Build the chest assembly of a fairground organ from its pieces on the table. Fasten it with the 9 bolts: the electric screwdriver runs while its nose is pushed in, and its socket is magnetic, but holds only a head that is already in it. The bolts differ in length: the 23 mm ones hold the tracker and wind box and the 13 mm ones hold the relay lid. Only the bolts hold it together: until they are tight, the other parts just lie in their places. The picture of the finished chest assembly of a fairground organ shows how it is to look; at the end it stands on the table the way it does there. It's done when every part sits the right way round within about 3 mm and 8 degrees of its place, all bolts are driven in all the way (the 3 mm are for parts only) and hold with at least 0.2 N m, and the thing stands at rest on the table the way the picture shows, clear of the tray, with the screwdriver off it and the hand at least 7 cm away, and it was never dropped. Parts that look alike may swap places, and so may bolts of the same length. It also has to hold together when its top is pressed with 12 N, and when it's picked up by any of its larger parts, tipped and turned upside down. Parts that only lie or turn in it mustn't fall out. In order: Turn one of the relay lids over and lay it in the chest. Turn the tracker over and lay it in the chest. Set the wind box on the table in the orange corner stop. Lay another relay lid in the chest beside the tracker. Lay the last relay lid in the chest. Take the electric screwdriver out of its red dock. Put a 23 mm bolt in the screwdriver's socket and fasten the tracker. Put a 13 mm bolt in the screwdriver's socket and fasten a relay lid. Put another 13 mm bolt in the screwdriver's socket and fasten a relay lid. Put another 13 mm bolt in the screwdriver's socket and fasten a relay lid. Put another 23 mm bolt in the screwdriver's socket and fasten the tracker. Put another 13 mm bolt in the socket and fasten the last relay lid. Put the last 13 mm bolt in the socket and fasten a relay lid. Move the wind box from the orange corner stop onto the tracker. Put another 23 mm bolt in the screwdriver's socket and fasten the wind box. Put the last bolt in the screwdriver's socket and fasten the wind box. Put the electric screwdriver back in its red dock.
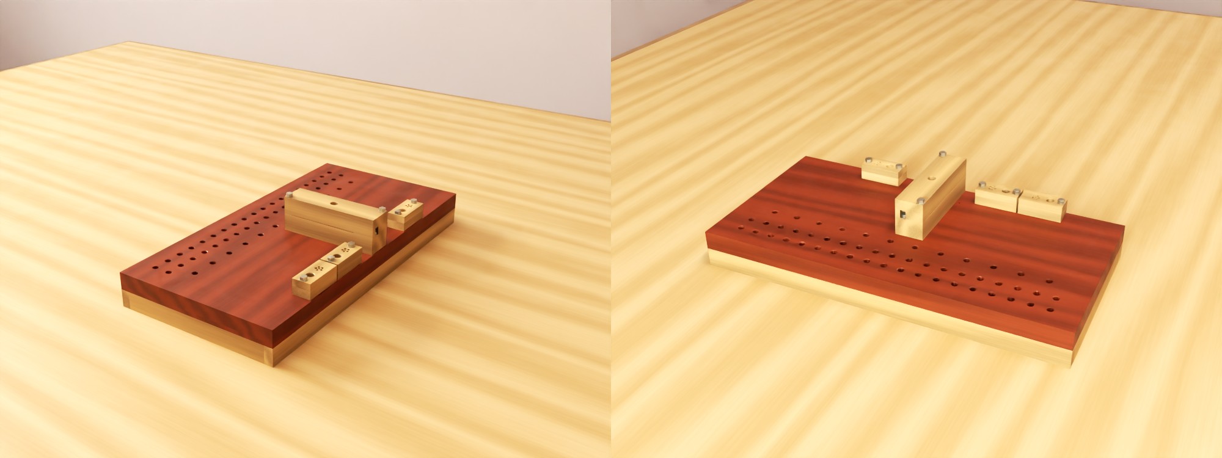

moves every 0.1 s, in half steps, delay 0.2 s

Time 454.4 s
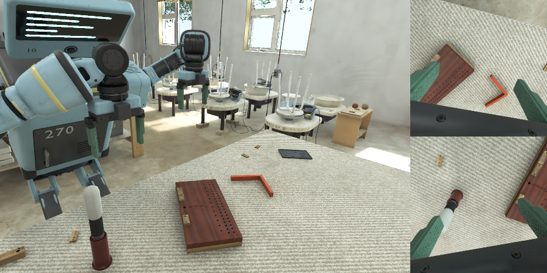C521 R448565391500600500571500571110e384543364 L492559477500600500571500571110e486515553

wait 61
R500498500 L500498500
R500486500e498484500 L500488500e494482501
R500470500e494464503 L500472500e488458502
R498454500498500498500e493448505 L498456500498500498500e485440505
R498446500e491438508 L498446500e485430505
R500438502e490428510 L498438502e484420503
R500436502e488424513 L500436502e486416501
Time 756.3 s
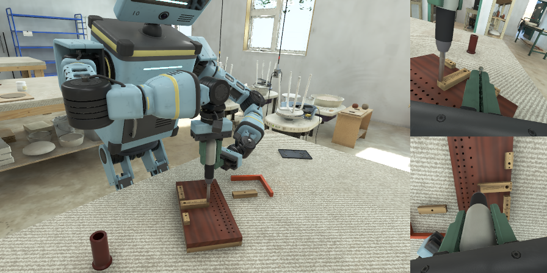C521 R507586415500600500406500465034e439533378 L506604438429508430429500571002e562570546

R500508500
hold
hold
hold
hold
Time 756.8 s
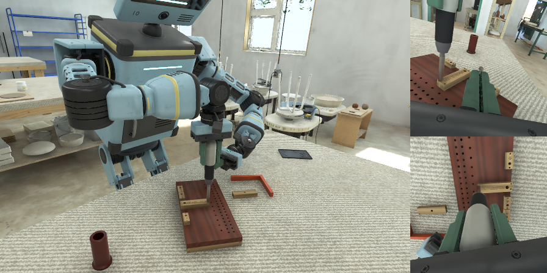C521 R507586415500600500407500464034e439533378 L506604438429508430429499571002e562570546

hold
hold
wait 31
R494504499501500496500
R487500496504500491500
R478500492509500482500
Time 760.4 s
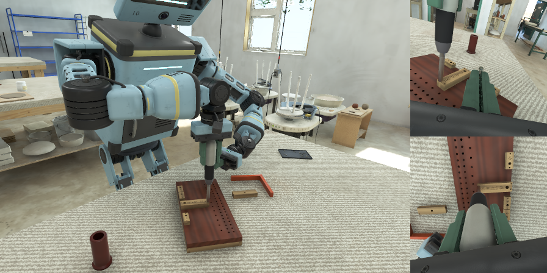C521 R507586415500600500406500465034e439533378 L506604438429508430429499571002e562570546

R469504490511500475500
R465508488513500471500e407516473
R465508488512500469500
R467510490511500471500
R472510491511500473500
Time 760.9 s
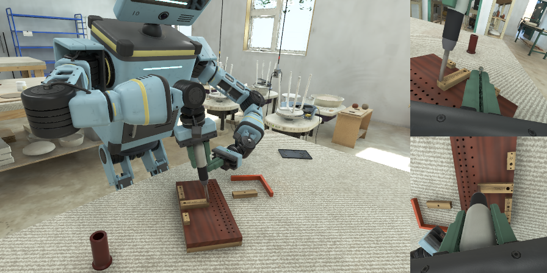C521 R500587412521597508409523466034e423536372 L506604438429508430429499571002e562571546

R478506492508500480500
R487500496506500487500
R494490499503500493500
R496482501
R498486498502500498500
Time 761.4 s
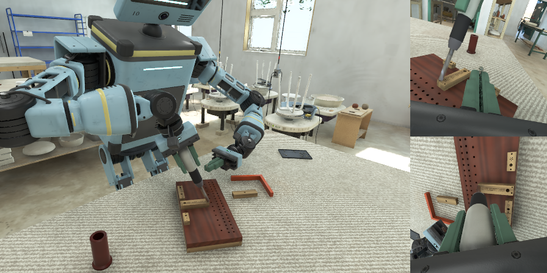C521 R494588410538591514415541468034e403540370 L506604438429508430429499571002e562571546

hold
R500498500
hold
hold
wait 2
R500496502
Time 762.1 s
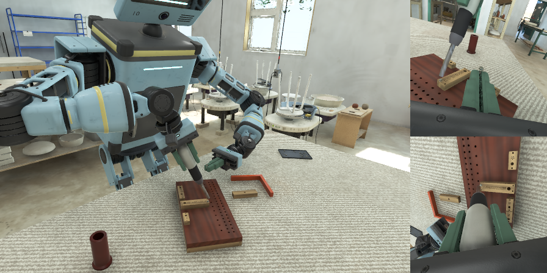C521 R493586410540591515415542468034e401539370 L506604438429508430429499571002e562571546

R503488506498500502500
R507476515497500507500
R511458524498500511500
R515442534496500513500
R519430543493500516500e578450505
R522426549493500518500
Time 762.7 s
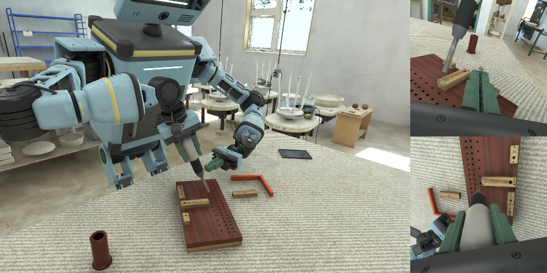C521 R496578415533594513412535467034e411535370 L506604438429508430429499571002e562571546

R522426549493500518500
R522436549492500520500
R523448553492500522500
R523466555492500522500
R521486553492500520500
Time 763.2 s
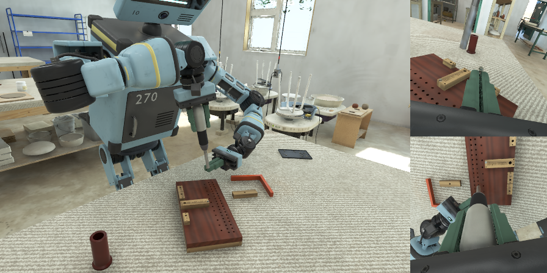C521 R501561427517598506408518465034e430523374 L506604438429508430429499571002e562570546

R517496546493500518500
R512500532496500513500
R510498518497500507500
hold
hold
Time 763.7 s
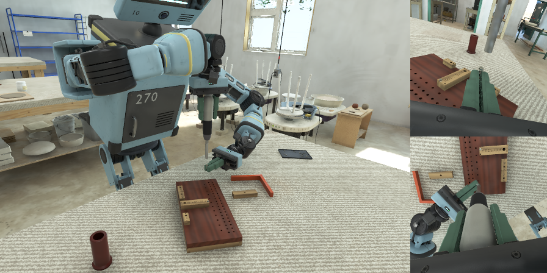C521 R506559439500600500406500465034e451516386 L506604438429508430429499571002e562570546

hold
hold
L500500500500500500509
hold
hold
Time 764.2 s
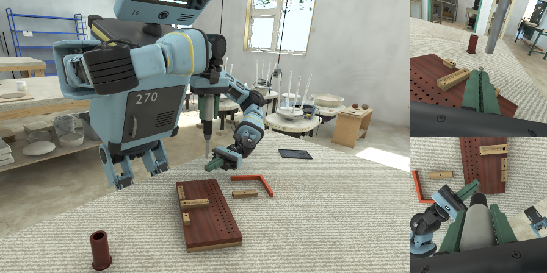C521 R506559439500600500406500465034e451516386 L506604438429508430429499571002e562570546

hold
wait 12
R500502500
R500506500
R500512498
R502516498
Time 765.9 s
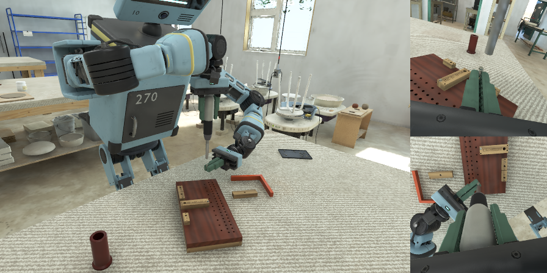C521 R506559439500600500406500465034e451516386 L506604438429508430429499571003e562570546

R503516495
R502512498
R500510498
R500508500
R500506502
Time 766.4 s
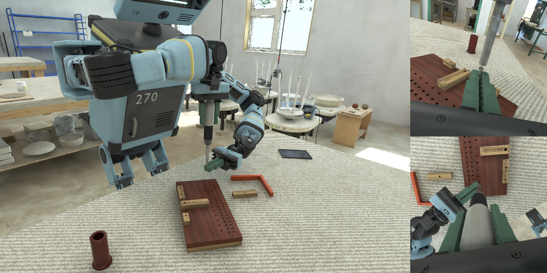C521 R506563438500600500406500465034e451518385 L506604438429508430429499571003e562570546

R502504502
R500502502
R496502501
R496502499
R501502494
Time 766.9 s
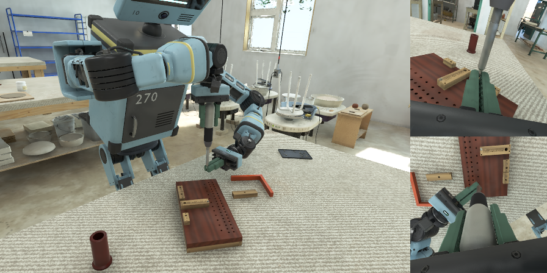C521 R506565438501600500406501465034e451519385 L506604438429508430429499571003e562570546

R505500495
R506500501 L500496500498500500509
R501500506
R497500507
R494500501
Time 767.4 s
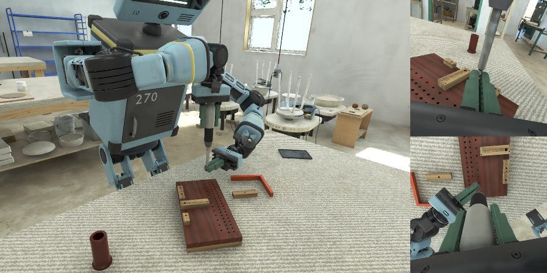C521 R506565438500600500406500465034e451519385 L506604438429508430429500571003e562570546

R495502497
R499504496e498496498
R502508500500500502500
R502510502
R500510500
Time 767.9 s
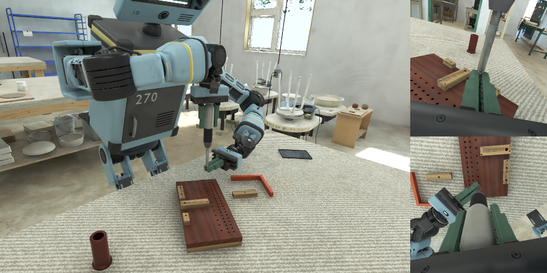C521 R506565438501600500406501465034e450519385 L506604438429508430429500571003e562570546

R500508500
hold
hold
hold
R500500500 L500496500
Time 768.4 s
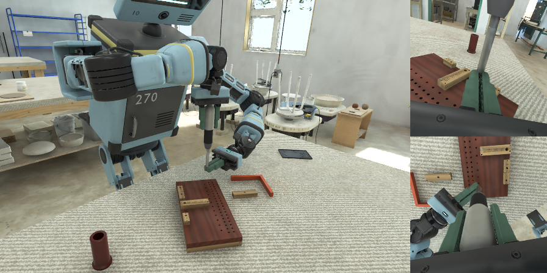C521 R506566438500600500406500465034e451519385 L506604438429509430429500571003e562570546

R500494500
R500492500
hold
hold
hold
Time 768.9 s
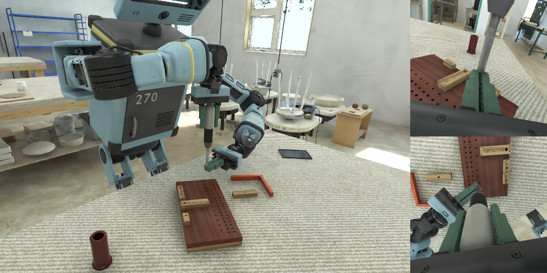C521 R506565438500600500406500465034e451519385 L506604438429508430429500571003e562570546

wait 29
L500502500500500500514
L500502500500500500511
hold
L503498504
L505498507
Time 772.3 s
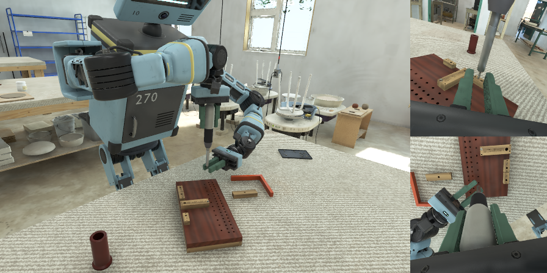C521 R506566438500600500406500465034e451519385 L506604438429508430429500571014e562571546

L515498515504500501500
L527500525511498504496
R494498501 L540502537522498510500
R486500501 L548506546536496515500
R472502501 L553508551547492519500
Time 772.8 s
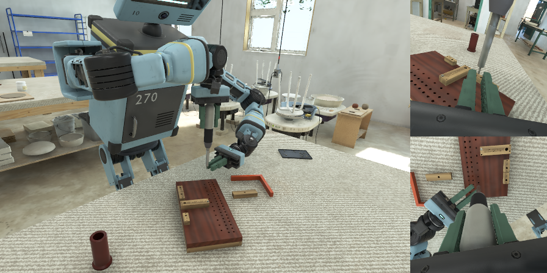C521 R506566438500600500406500465034e450519385 L510604442430511429429494570009e564566551

R455508501 L553508553555490522500
R443514501 L555508552558486523500
R437522500 L557506552560484523500e521424522
R441528501 L555504552560480523500
R445534503 L555502554559478521500
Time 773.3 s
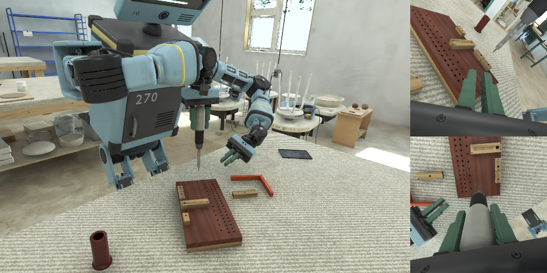C521 R497568438501600500406501465034e445520381 L523606455432527432428455553009e569552558

R456534503 L554504557557476521500
R466530503 L555504552555474522500
R478522500 L557504552555470520500e496456529
R488514500 L557504552554468518500e491470536
R494508501 L557506554554466518500e487482539
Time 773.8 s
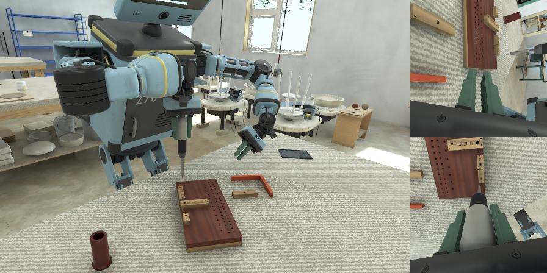C521 R484577439500600500406500465034e437526377 L538607470438548438436423504009e571534565

L557510554554462516500e487492539
Re500496500 L557508554552460514500e485496540
L558510556550458515500
L562502555547456513500e486490531
L556508558547454513500
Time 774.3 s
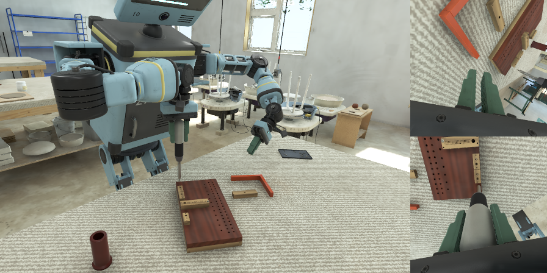C521 R482579439500600500406500465034e436526377 L555609486449569449460428443009e567529578

L558502556547452509500
L557500552544452508500
L557502554542450506500
L560502556540446504500
L560504558539446503500
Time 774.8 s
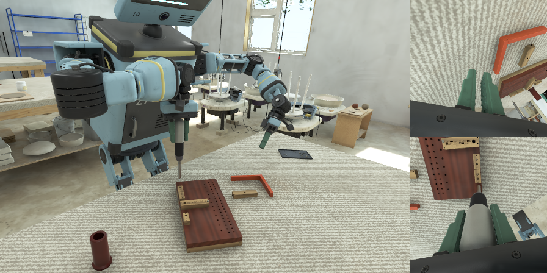C521 R482579439500600500406500465034e436527376 L569610500460582460496455411009e564528584

L560504558537446501500
L560508558535444499500
L558512556532442498500
L558518556531442494500
L558522558529440492500
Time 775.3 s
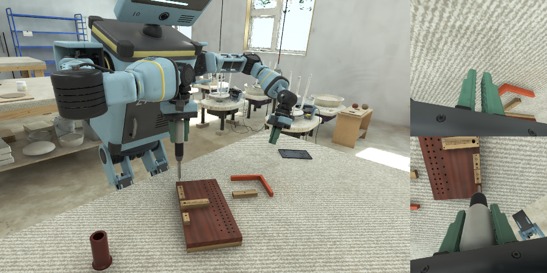C521 R482579439500600500406500465034e436527376 L585611515474593475544488411009e561527588

L556526556527440491500
L556530556524440489500
L553532553522444488500
L548530548518450488500
L536522536513462491500
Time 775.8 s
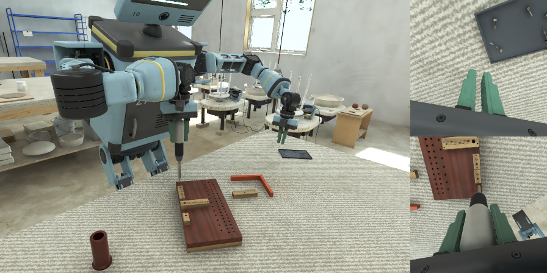C521 R482579439500600500406500465034e436527376 L600617531491599490585503447009e561528589

L522514520507476495500
L510506510503488495500
hold
L500500500
hold
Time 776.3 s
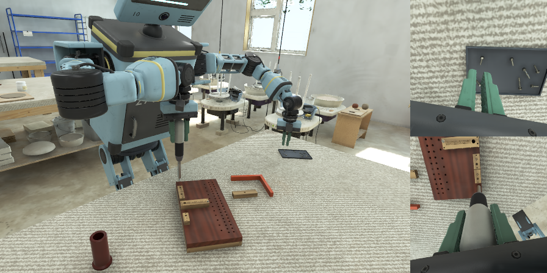C521 R482579439500600500406500465034e436527376 L609623539499600499597501476009e562529587

hold
hold
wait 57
R501502496
R501506494
R502508491
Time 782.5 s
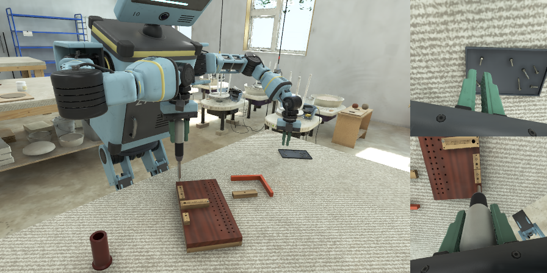C521 R482579439500600500406500465034e436527376 L609623539500600499597500476009e562529587

R503508493
R501508496
R500508498
R500506500
R500504500
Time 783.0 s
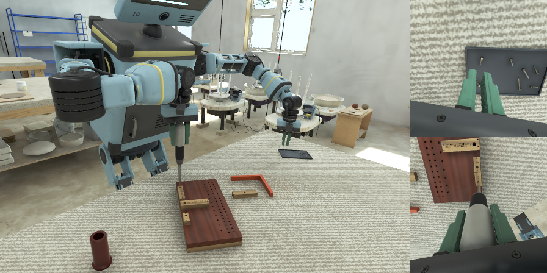C521 R483581437500600500406500465034e435529376 L609623539500600499597500476009e562529587

R500504502
R500504502 L500502502
L500512502
R500502500 L502522502
L502534500
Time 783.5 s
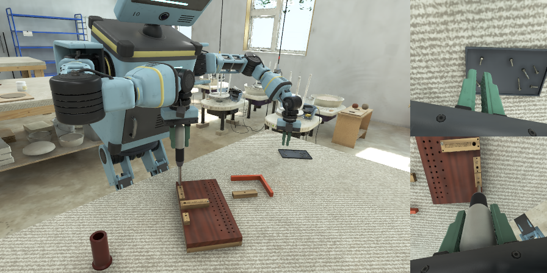C521 R483583437500600500406500465034e435530376 L609623539500600499597500476009e562529587

L500540500500502500500
L500534500e508514486
L500524500
L500516502
L502508500
